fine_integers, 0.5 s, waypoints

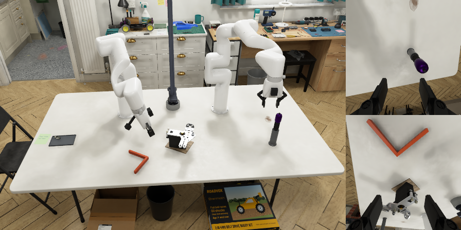R 497 -160 955, -10 27 -96, -94 -35 0, 80. L 442 517 1047, 2 4 -100, 20 98 5, 62. Camera 1769 -90 1938, -82 4 -58, 6 100 -2
49727,-16007,95470,-24213,16891,3585,7977,44189,51657,104741,3151,31110,689,6231

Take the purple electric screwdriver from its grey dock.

49742,-15992,95464,-24207,16889,3608,7975,45035,57521,103505,8009,30353,24,6231
